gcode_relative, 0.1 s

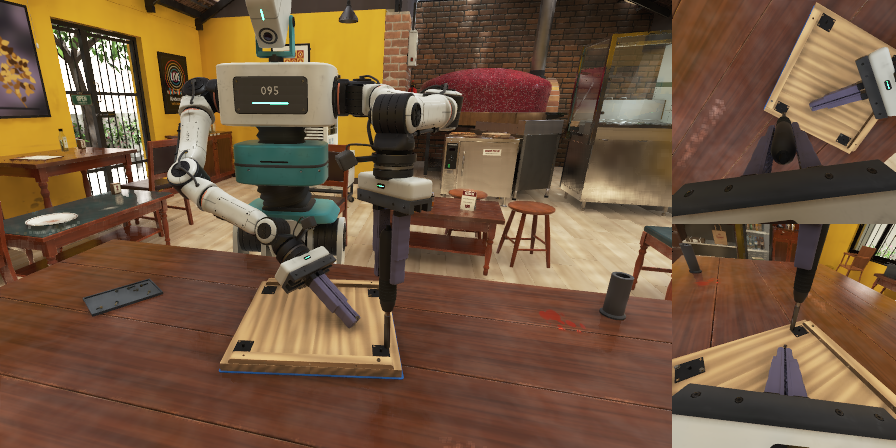R 528 254 32, 45 72 -53, 85 -53 0, 2. L 585 321 166, 4 1 -100, -77 -64 -4, 30. Base. Camera 1166 294 440, -94 -11 -31, -11 99 1

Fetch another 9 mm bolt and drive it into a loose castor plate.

T1 G91 G1 X0.0 Y0.0 Z0.0 A0.0 B0.0 C0.0 S0.3
T2 G91 G1 X0.0 Y0.0 Z0.0 A0.0 B0.0 C0.0 S0.9
